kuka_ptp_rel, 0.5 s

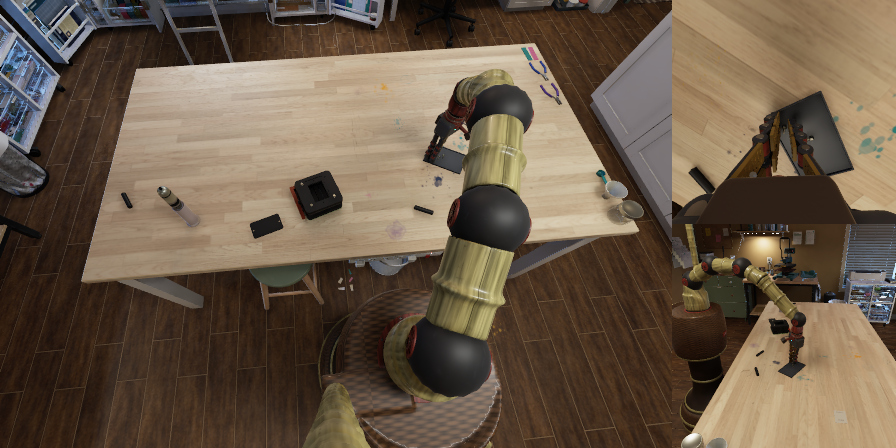R joints 22 61 18 51 6 56 -60, 726 -253 25, -8 12 -99, 56 -81 -14, 13. Torso joints 257. Base. Camera 41 182 966, 41 -4 -91, -9 -100 0

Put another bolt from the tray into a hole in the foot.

PTP_REL {A1 0.00, A2 0.06, A3 -0.05, A4 -0.07, A5 0.06, A6 0.13, A7 -0.04}
GRIP(9.0)
